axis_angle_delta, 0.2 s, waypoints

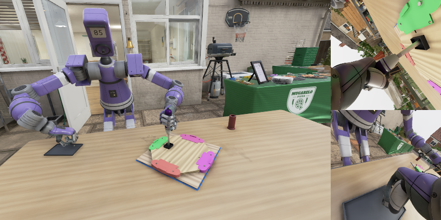R 443 -191 14, -2 5 -100, -40 92 5, 0, tips 17 40 106, 19 50 107, 7 44 66, -10 41 59. L 630 342 155, 93 37 -8, -37 93 4, 0, tips 35 -64 102, 20 -37 68, 5 -36 68, -9 -33 62. Base. Camera 1214 188 464, -92 17 -36, 19 98 -3

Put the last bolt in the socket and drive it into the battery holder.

right position: 0.0 0.0 0.0; thumb: 0.0 0.3 -0.1; index: 0.0 -0.2 -0.1; middle: 0.0 0.0 0.0; ring: 0.0 0.0 0.0
left position: 0.0 0.0 0.3; rotation: 0.50 -0.86 -0.10 0.2; thumb: -0.1 -0.1 -0.1; index: 0.1 -0.7 -1.0; middle: 0.0 -1.0 -0.9; ring: 0.0 -1.1 -0.8
base: 0.0 0.0 0.0
